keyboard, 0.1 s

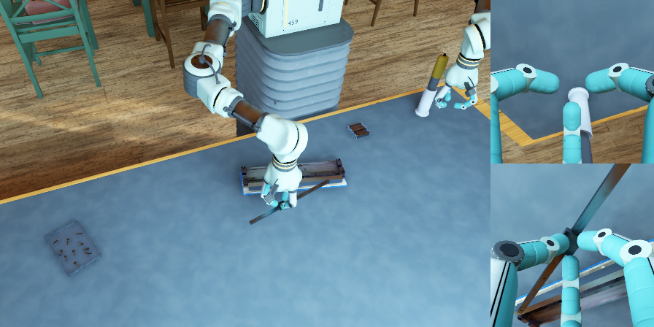R 95 904 698, 0 100 -1, -56 1 83, 15, tips 0 -12 145, 13 7 146, -17 8 146. L 636 846 1035, 0 100 0, -91 0 -42, 27, tips 0 22 132, 19 -11 132, -19 -11 132. Base. Camera 986, 0 73 68, 100 0 0

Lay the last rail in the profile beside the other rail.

R> d3 w7 q6 x14
